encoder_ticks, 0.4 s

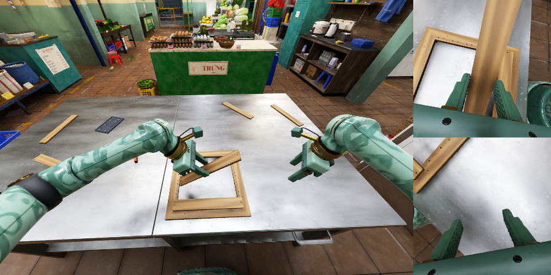R joints 31 61 -20 120 112 -117 18, 422 -324 136, 10 18 -98, 86 -50 0, 64. L joints 64 31 -65 112 99 -82 3, 434 -6 151, 0 -61 -79, -100 0 0, 38. Torso joints 288. Base. Head -2 45. Camera 168 -3 566, 71 -3 -71, -4 -100 0
2400,2743,1820,3414,3323,716,2251,64,2773,2398,1314,3320,3176,1115,2087,38,288,0,0,2048,2023,2558

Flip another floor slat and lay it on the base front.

2400,2744,1822,3416,3327,716,2250,64,2905,2247,1111,3245,3196,871,2359,28,287,0,0,2048,2023,2558
